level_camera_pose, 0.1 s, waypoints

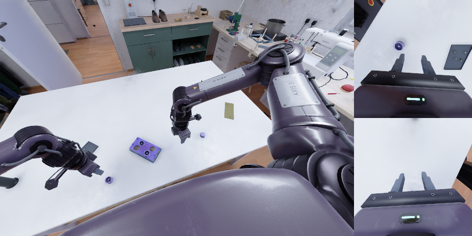R 19 585 299, -1 100 -1, 44 0 -90, 46. L -370 579 132, 0 100 0, -87 0 49, 46. Base. Camera 660, 0 81 59, 100 0 0
R505646325499600499544500410046 L407645283500600500413500549046 B500500500

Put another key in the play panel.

R517646330500600500565500424046 L410647280500600500429500570046
